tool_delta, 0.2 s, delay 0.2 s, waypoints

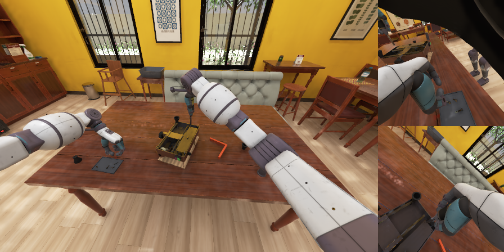R 12 423 695, 9 99 -7, 0 7 100, 23, tips 21 31 152, 33 75 154, 8 73 154. L -429 591 475, 2 94 -35, -100 4 6, 2, tips 24 -42 133, 27 -74 136, 9 -55 92. Base. Head 0 38. Camera 663, 0 62 79, 100 0 0

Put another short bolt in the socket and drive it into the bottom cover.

R500500502500500500486t501521494i499487495m500494497 L505513532497492525499t500500500i500500500m500500500 B500500500 E499501
